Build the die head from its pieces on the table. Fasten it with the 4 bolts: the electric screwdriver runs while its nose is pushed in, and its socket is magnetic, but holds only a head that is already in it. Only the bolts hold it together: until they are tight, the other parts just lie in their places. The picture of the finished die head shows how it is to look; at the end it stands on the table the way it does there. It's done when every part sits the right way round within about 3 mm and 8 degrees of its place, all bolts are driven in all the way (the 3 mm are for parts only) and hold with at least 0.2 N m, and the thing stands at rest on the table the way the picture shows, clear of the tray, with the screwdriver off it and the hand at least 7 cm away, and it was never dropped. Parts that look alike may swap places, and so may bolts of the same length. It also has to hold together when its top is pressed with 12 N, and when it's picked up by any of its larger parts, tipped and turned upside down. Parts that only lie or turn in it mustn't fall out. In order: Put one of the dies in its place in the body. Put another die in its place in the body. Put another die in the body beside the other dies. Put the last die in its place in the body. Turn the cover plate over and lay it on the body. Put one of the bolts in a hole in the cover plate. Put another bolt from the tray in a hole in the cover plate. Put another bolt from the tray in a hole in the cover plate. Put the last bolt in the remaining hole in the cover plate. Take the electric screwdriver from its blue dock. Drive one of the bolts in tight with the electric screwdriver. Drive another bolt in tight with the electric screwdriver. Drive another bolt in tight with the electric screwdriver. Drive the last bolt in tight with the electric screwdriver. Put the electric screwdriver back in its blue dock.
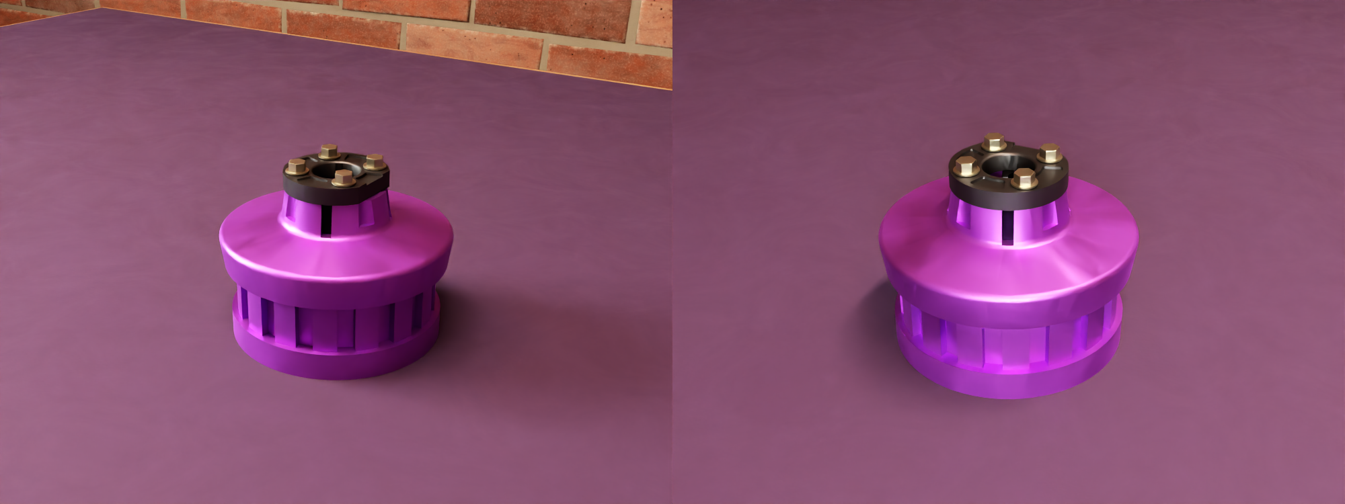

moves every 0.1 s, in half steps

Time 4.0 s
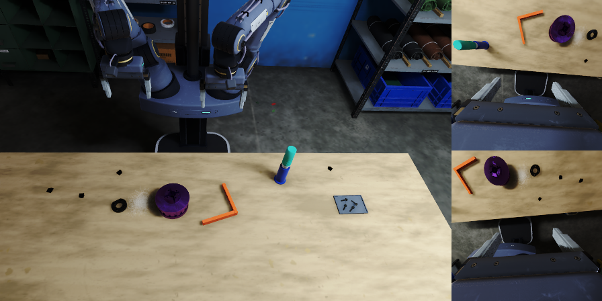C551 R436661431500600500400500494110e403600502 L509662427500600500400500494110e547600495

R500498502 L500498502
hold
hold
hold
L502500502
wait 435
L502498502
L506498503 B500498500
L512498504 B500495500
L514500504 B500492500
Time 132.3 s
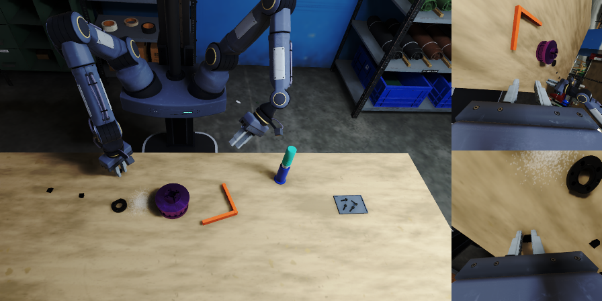C551 R419744416500600500443500418018e395622454 L524709426438571466438429466032e551609498

R507456497503514494500
R509452493506528491500 L492498501500500500488
R514452490510544487500 L482496497
R520454487515556484500 L462492494
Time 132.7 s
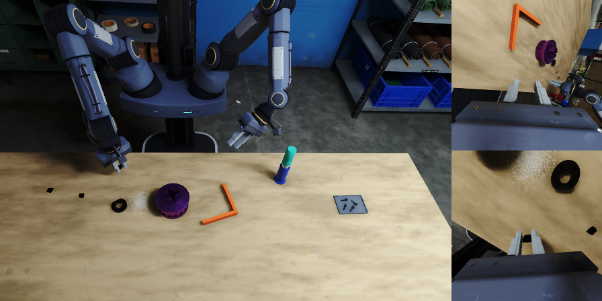C551 R421735414508600504425509434018e393619458 L521708426438571466438429466028e551608498

R525456486519564481500 L443490491
R525460484523570481500 L421488489
R525460484527572482500 L403486486
R527460484531570485500 L393484485
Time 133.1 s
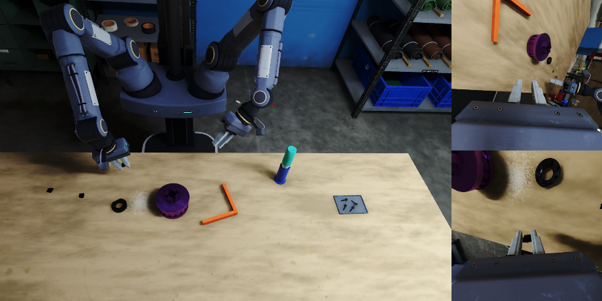C551 R426727410524596513406527480018e391619458 L504706423438571466438429466020e548607496

R527458484533568485500 L393484483
R529458484536568488500 L393486485
R529460484538566490500 L397486485
R529460482542566491500 L396484481
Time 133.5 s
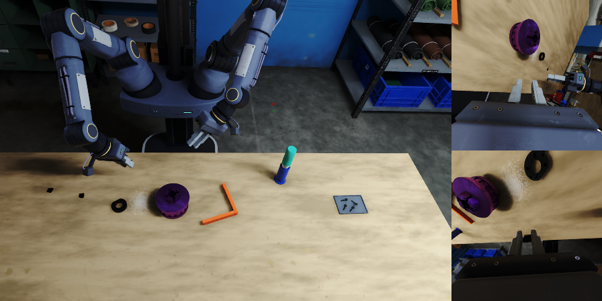C551 R432719407540589522411532533018e391621456 L483703419438571466438430466020e543607491

R525458482546564491500 L395482475
R523458481548560494500 L397484475
R525458482549558496500 L402488478
R529468486545550497500 L414498482
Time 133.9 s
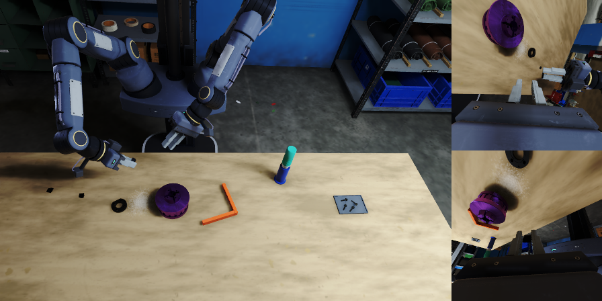C551 R437710402555578530436516575018e393624452 L462701414438571466438430466020e534607483

R532482493541542498500 L422510481
R532502501531530499500 L440522484
R533516507520518499500 L456530487
R526524512510510500500 L471526489
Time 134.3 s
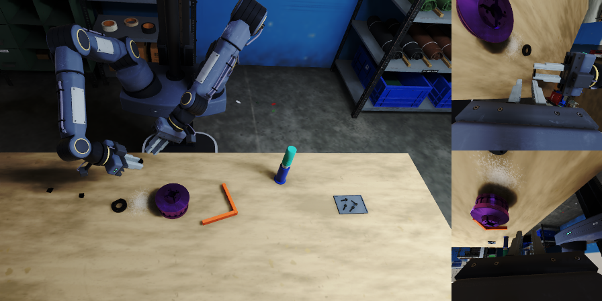C551 R444711403562571534451500587018e395628449 L450706411438571467438430466020e526610474

R519522509 L483520493
R511514508 L490510496
hold
R502500502
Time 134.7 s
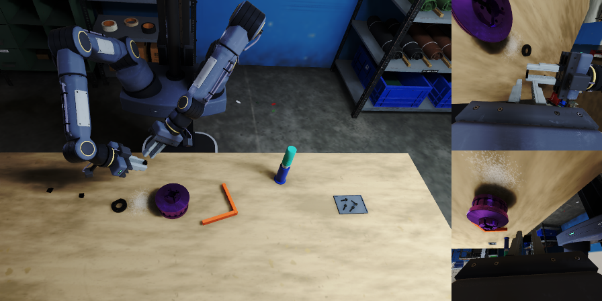C551 R446714403562571533453500588018e396629448 L448708409438571466438429466020e525613470

hold
hold
R500500502
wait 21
L500498502500500500493
L498502500
L496504497
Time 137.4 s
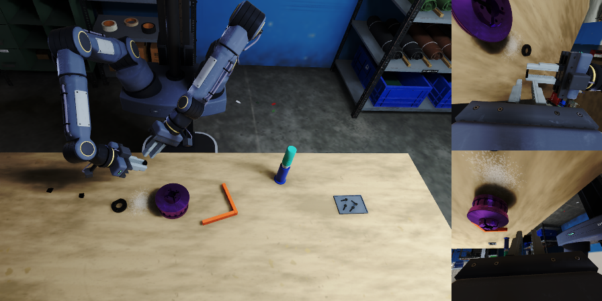C551 R446714403562571533453500588018e396629448 L448708409438571466438429466020e525613470

L495508495500502502500
L491510494
L493512493
L493510493
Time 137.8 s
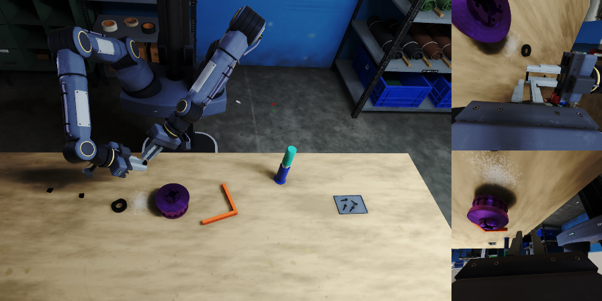C551 R446714403562571533453500588018e396629448 L446711408437570467438429467013e525615467

L494508497
hold
L498500502
L500498502500502500487
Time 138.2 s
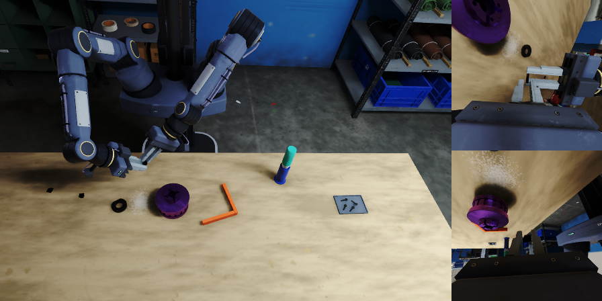C551 R446714403562571533453500588018e396629448 L446712407437570467438429467013e524616465

hold
hold
hold
hold
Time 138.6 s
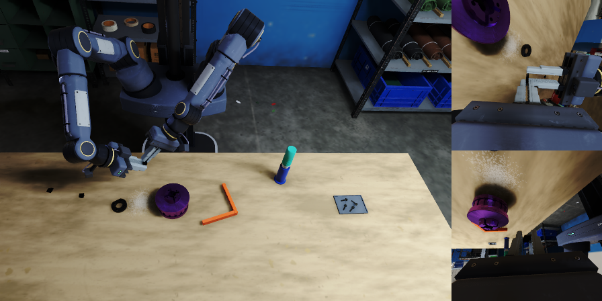C551 R446714403562571533453500588018e396629448 L446712407437570467438429467004e524616465

hold
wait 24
R500498502500500500515
R500498502500500500514
hold
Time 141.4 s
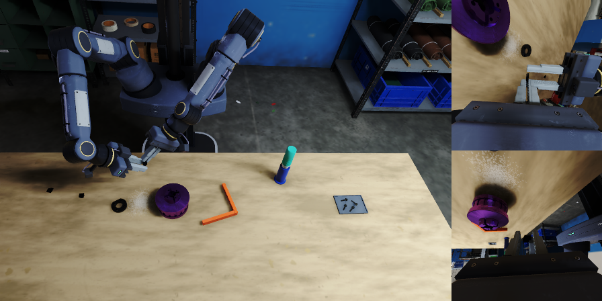C551 R446714403562571534453500588032e396629448 L446712407437570467438429467003e524616465

hold
hold
R492490499
R483480493
R466470484499500504500 L504494503502498500500
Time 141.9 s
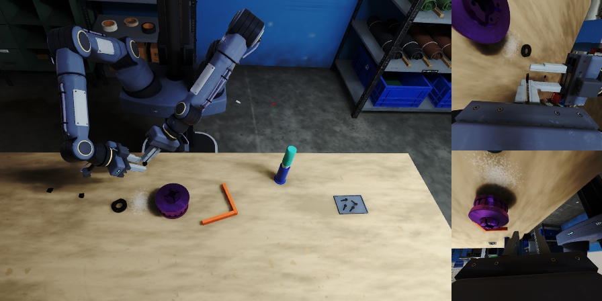C551 R444713403562571533453500588032e396629448 L446712407437570467438429467003e524616465

R449468480499502508508 L508488501506494499500
R432478479495506515500 L514486498515486496500
R418496481492508525500 L515486494525478494500
R404520482490512537500 L516492486538466492500
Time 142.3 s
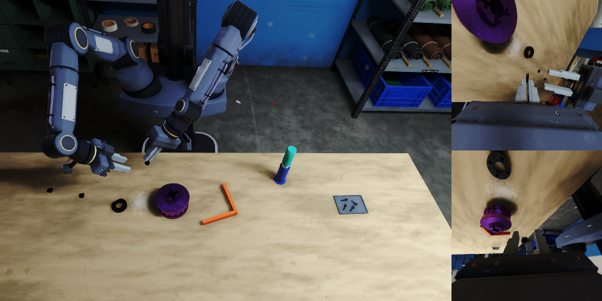C551 R431709398555578529456497590032e394626450 L448710406441575469440434455003e517612470

R396540481489514545500 L516498478544456489500
R392550481486516546500 L516504474545448485500
R392552481484518548500 L519506473545444483500
R391550482480520547500 L519506473543442483500
